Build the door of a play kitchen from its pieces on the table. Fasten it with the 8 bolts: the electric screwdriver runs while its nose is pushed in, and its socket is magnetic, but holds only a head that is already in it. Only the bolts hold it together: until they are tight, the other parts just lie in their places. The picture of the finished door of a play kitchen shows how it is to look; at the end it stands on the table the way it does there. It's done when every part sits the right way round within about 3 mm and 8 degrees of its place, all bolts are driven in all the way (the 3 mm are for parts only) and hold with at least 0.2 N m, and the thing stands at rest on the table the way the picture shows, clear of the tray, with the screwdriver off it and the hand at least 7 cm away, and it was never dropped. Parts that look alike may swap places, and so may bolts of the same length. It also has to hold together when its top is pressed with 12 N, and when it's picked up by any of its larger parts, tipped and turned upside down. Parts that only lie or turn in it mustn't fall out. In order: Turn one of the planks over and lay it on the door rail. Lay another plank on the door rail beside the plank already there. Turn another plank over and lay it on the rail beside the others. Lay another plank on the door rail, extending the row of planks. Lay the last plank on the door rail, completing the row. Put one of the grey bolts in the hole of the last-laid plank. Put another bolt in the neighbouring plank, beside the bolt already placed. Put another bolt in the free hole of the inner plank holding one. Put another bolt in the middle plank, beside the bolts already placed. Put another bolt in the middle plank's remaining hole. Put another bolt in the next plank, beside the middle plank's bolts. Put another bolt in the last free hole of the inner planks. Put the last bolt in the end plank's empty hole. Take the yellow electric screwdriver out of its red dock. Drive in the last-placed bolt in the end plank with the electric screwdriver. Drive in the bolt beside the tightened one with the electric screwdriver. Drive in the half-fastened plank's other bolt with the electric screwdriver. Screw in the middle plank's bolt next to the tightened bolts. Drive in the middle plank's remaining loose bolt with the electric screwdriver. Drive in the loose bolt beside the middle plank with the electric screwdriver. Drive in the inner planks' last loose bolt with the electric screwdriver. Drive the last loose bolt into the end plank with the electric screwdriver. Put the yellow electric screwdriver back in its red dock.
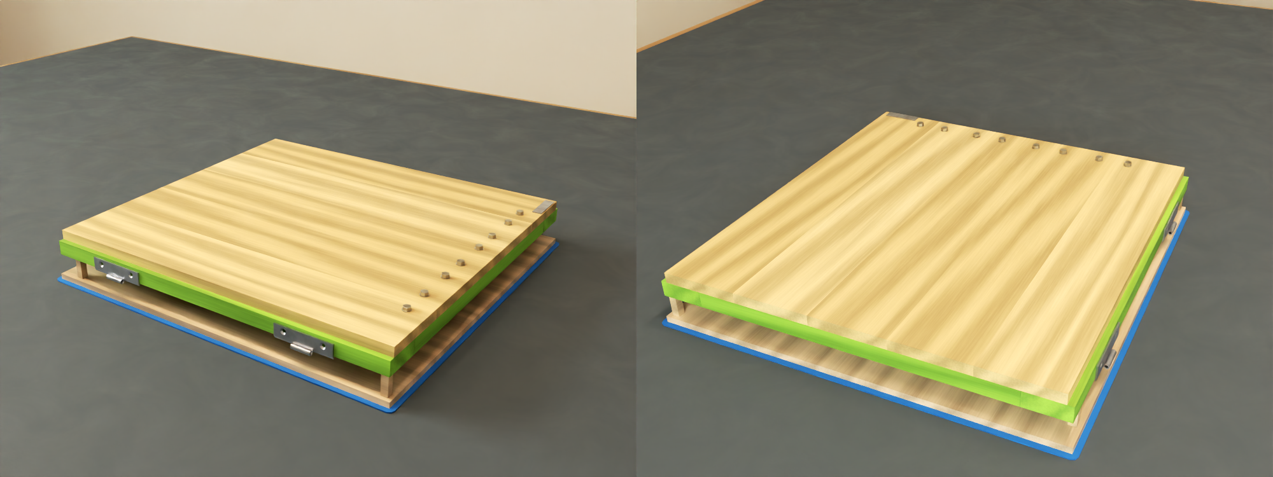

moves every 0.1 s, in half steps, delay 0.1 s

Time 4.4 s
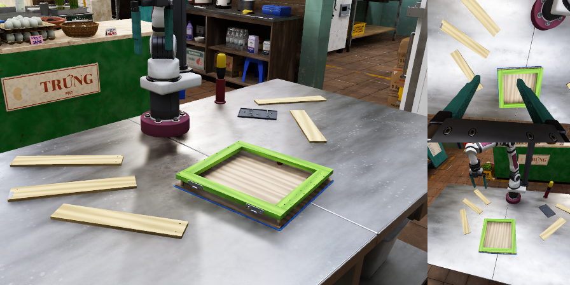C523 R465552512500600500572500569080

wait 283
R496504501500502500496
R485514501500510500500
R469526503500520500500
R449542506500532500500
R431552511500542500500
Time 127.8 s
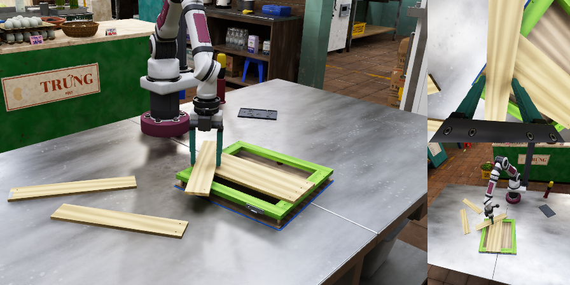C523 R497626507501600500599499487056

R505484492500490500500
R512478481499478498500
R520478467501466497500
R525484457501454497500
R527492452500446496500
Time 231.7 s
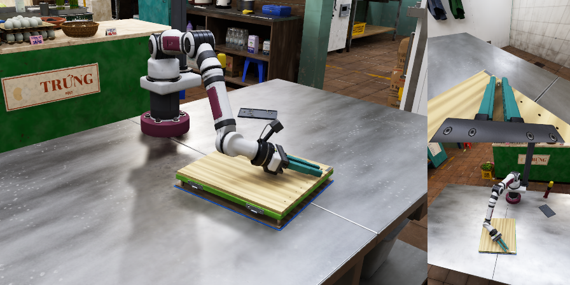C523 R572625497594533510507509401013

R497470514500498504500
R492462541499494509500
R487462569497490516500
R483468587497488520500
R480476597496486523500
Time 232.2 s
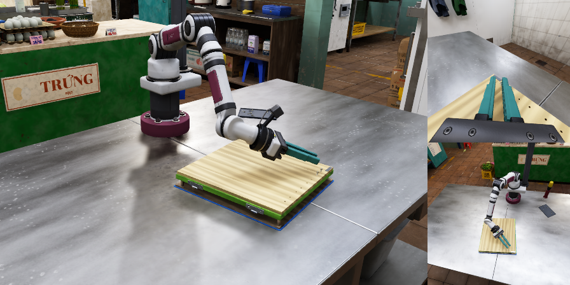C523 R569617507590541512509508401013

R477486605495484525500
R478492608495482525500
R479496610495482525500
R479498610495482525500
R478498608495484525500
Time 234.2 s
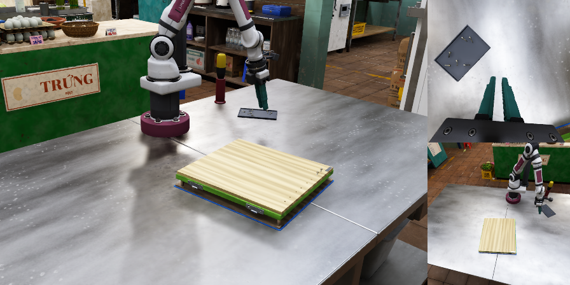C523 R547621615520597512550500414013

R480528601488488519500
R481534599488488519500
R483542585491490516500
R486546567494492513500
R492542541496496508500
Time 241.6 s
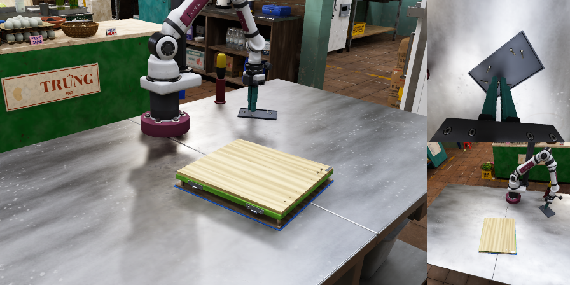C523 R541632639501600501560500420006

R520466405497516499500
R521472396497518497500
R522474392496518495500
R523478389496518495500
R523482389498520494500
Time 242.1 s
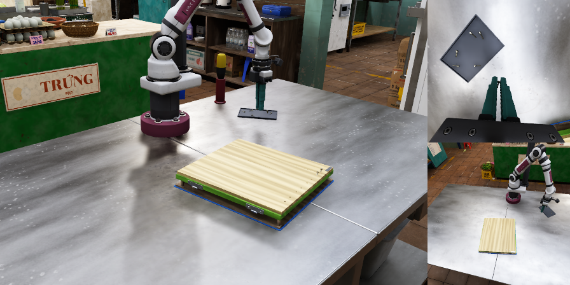C523 R547623614504600501547499412006

R521486390499520492500
R521488390498520490500
R519488391498518488500
R519486391499518485500
R521486390498520484500
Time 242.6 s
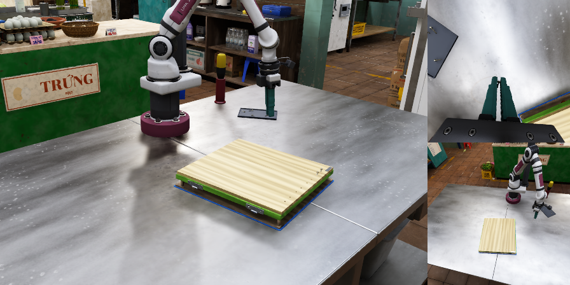C523 R552620586512599501531497405006

R523488389500520483500
R521490390499518481500
R520488388498518477500
R518490389498518473500
R518492387500518470500
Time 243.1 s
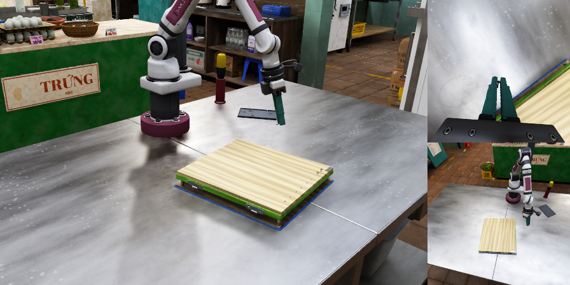C523 R557616558529596499515495401006

R516494387497518469500
R516494387496518467500
R515494390496518465500
R516494394495516463500
R516496398495516463500
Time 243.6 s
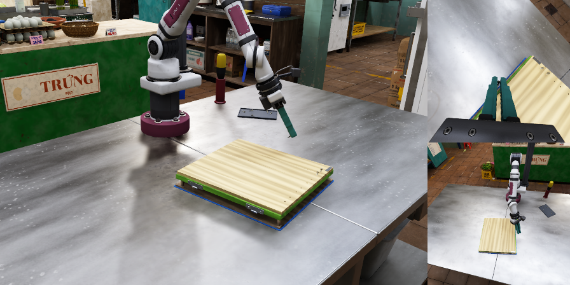C523 R561615530554584493498493400006

R515496403492514462500
R513498410492514462500
R511500415490514461500
R511504419490512461500
R509508420490512461500
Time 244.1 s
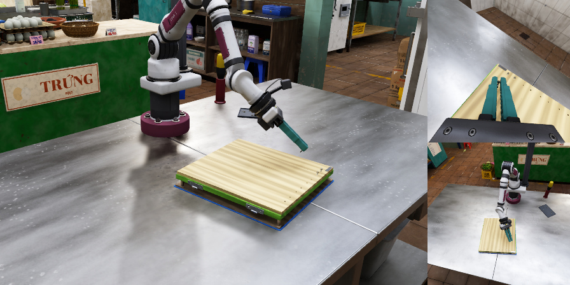C523 R565615507577561482484491402006

R507512427491512463500
R504518437489510466500
R503522450490508474500
R501526468494506483500
R501522485497504491500
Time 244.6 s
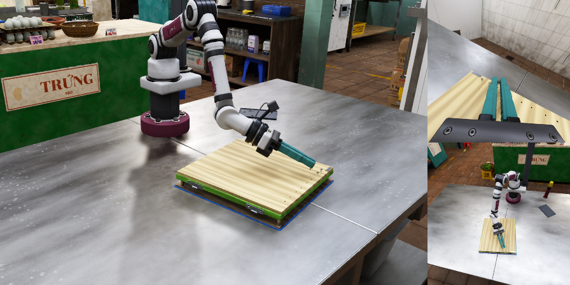C523 R566619492589536472474489404006

R500514496
hold
hold
R500500500
hold
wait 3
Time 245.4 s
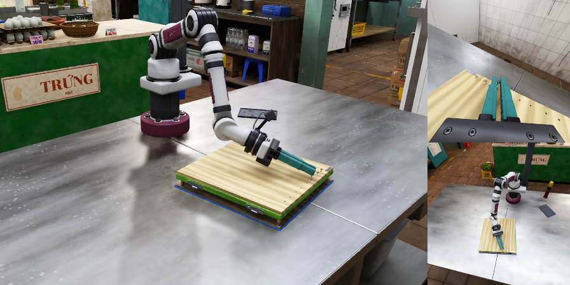C523 R566621490590534471473489404006

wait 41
R500502500
R503506501
R503510501
R502508499
R500508500
R500508500
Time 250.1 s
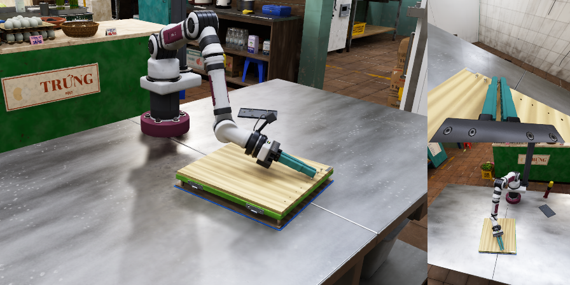C523 R567623490590534471473489404006

R500508500
R500508500
R498512501
R500500500500500500500
hold
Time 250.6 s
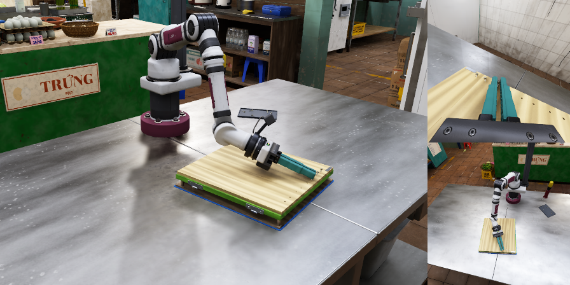C523 R567624490590533471473489404006

hold
hold
hold
R500500500500500500514
R500500500500500500507
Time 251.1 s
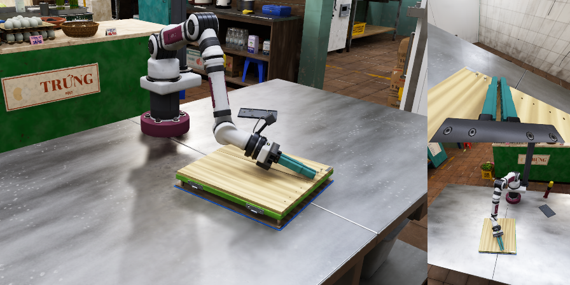C523 R567624490590533471473489404006

hold
hold
hold
hold
hold
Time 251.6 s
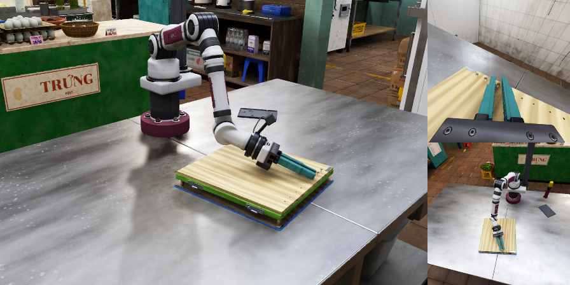C523 R567624490590533471473489404013

hold
hold
hold
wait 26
R501496502
R502484510501498502500
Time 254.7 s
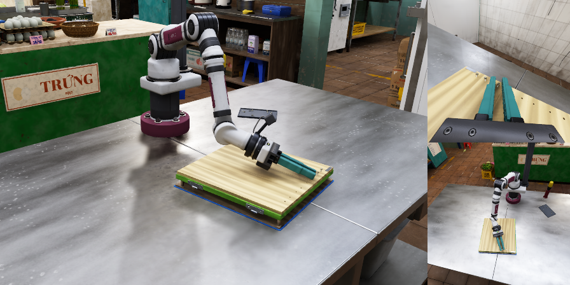C523 R567624491590533471473489404013

R500474523502492506500
R498472552504484511500
R494474577504478518500
R494478594506474521500
R495484602506470521500
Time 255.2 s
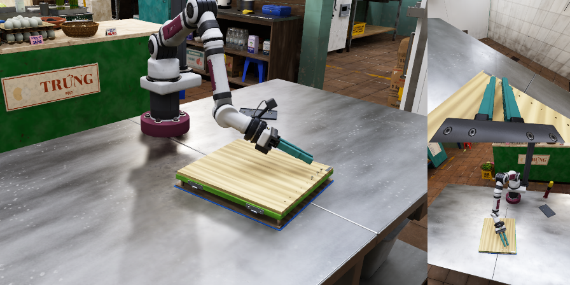C523 R566617505588544484487489401013

R495490608504468522500
R494494609503468525500
R494498609501468525500
R493500607500468523500
R492500605500468523500
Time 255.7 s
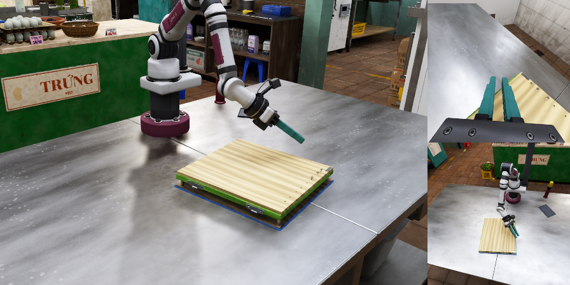C523 R564615533579561506515491402013

R493502603498468524500
R495504606498468524500
R495506608496468523500
R495504606494468524500
R492502605493468522500
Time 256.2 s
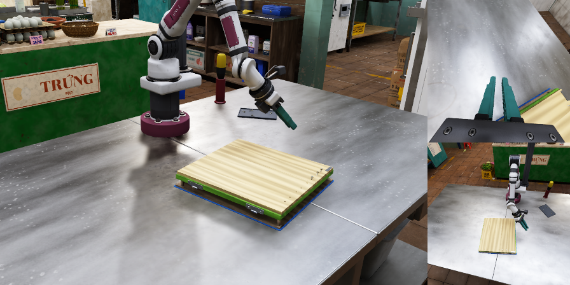C523 R563616560560577522543493410013

R492502605493468522500
R492504605491468521500
R493504603491468521500
R493506603488468519500
R492508605488468519500
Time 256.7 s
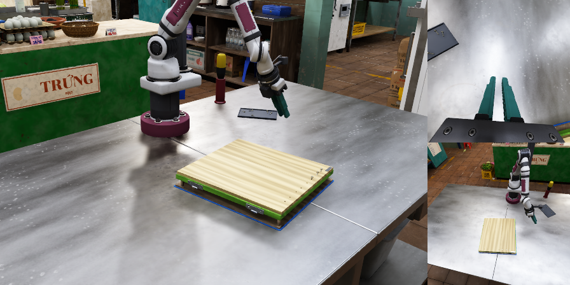C523 R561617586538588527566494426013

R493508607487470518500
R492508605487470518500
R491510603485468516500
R491514602484468514500
R493516601484470514500
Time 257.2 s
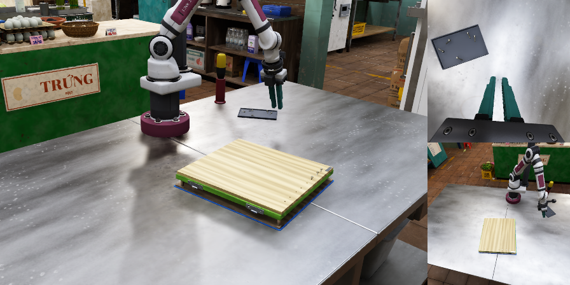C523 R559620613517596521585496447013

R493516603483470513500
R493520603483470511500
R493526603483470511500
R496534598482470509500
R497542589486474507500
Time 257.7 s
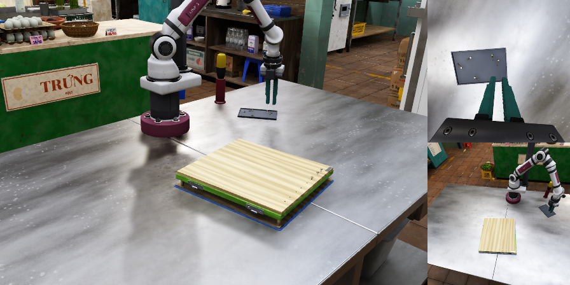C523 R558626639503600507596499472013

R498544569489480504500
R499542543494488502500
R501532519498494501500
R500518506
R501506502
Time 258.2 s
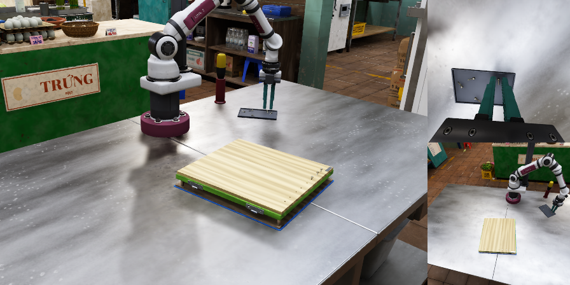C523 R557634649500600501598500482013

hold
hold
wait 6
R500502500
R500506500
R500512500
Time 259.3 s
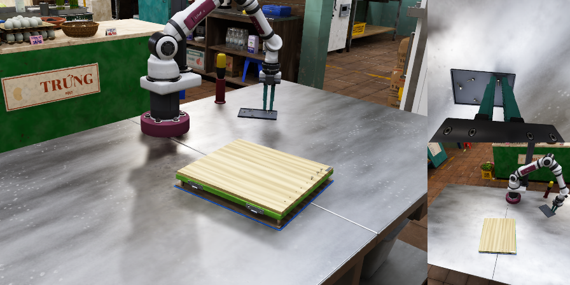C523 R557635649500600501598500482013

R500516500
R499516498
R499516498
R499518498500500500487
R499514498
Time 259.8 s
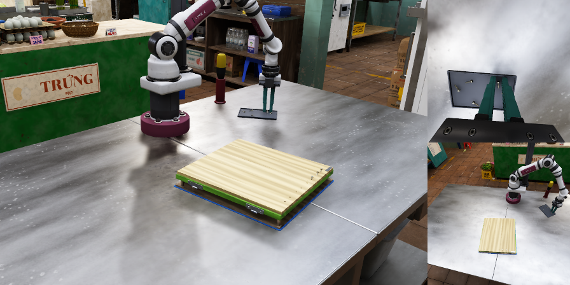C523 R557637649501600501598500482013

R499510498
R499508498
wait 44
R499500498
R499488492500502500500
R502470476500506500500
